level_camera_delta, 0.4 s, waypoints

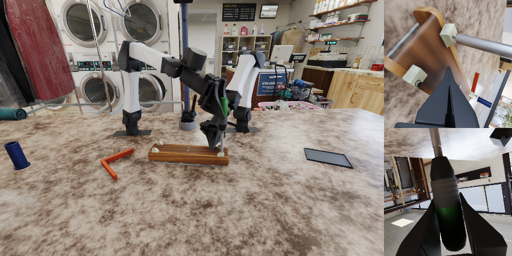R 105 198 546, 76 42 -50, 56 -1 83, 33. L 76 345 584, -51 60 -62, -51 -79 -34, 0. Camera 1167, 0 41 91, 100 1 0

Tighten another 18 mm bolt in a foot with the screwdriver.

R499499501500500500490 L500500500
